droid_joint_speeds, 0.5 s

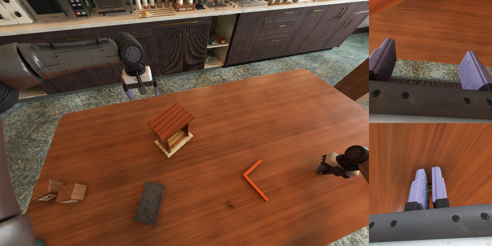R joints 62 52 -67 48 77 -79 20, 582 -580 17, 0 -1 -100, -45 -89 1, 9. L joints 120 46 -119 92 110 -83 69, 559 301 289, 0 0 -100, -50 87 0, 94. Torso joints 267. Base. Head 17 55. Camera 229 21 645, 55 17 -82, 29 -96 0

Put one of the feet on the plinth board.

[0.04, 0.06, 0.01, 0.15, -0.01, -0.09, 0.11, 0.94, 0.00, 0.00, 0.00, 0.00, 0.00, 0.00, 0.00, 0.00, 0.000, 0.000, 0.000, 0.000, 0.00, 0.00]
